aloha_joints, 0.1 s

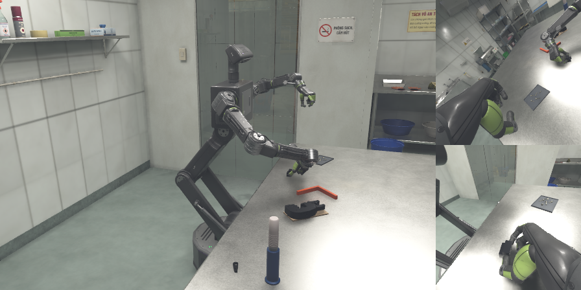R joints 55 36 -75 70 117 -81 -53, 386 -138 9, -58 3 -81, 5 100 0, 14, tips 17 27 106, 18 66 108, 6 45 62, -10 43 56, -22 42 51. L joints -21 85 37 124 103 -57 -9, 400 302 287, 16 -14 -98, -75 63 -21, 16, tips 17 -25 106, 17 -69 107, 6 -43 74, -10 -40 66, -21 -39 59. Torso joints 396. Base. Camera 712 -1966 749, -36 89 -30, 93 37 -2
[-0.369, 1.487, 0.648, 2.156, 1.789, -1.000, -0.162, 0.16, 0.017, -0.025, 0.106, 0.017, -0.069, 0.107, 0.006, -0.043, 0.074, -0.010, -0.040, 0.066, -0.021, -0.039, 0.059, 0.962, 0.629, -1.312, 1.224, 2.034, -1.414, -0.916, 0.14, 0.017, 0.027, 0.106, 0.018, 0.066, 0.108, 0.006, 0.045, 0.062, -0.010, 0.043, 0.056, -0.022, 0.042, 0.051, 0.396, 0.000, 0.000, 0.000]

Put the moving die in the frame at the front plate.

[-0.369, 1.486, 0.648, 2.156, 1.790, -1.000, -0.162, 0.17, 0.017, -0.025, 0.106, 0.017, -0.069, 0.107, 0.007, -0.043, 0.074, -0.010, -0.040, 0.066, -0.021, -0.039, 0.059, 0.963, 0.632, -1.311, 1.227, 2.035, -1.414, -0.915, 0.00, 0.018, 0.036, 0.103, 0.020, 0.055, 0.103, 0.006, 0.045, 0.063, -0.010, 0.044, 0.055, -0.022, 0.042, 0.051, 0.396, 0.000, 0.000, 0.000]
